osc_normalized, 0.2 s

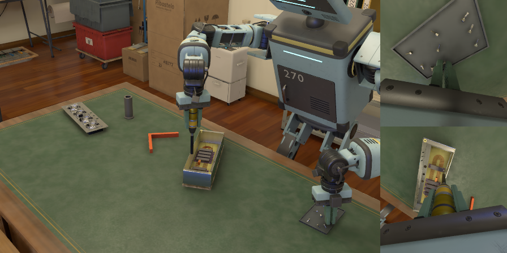R 618 -133 213, 0 0 -100, 89 -46 0, 33. L 491 375 17, -1 14 -99, -75 65 10, 6. Base. Camera 1550 775 918, -62 -62 -48, -71 70 2

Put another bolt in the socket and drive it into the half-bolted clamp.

[0.004, 0.000, 0.009, 0.000, 0.000, 0.000, 0.99, -0.001, -0.011, 0.015, 0.000, 0.000, 0.000, 0.88, 0.000, 0.000, 0.000]
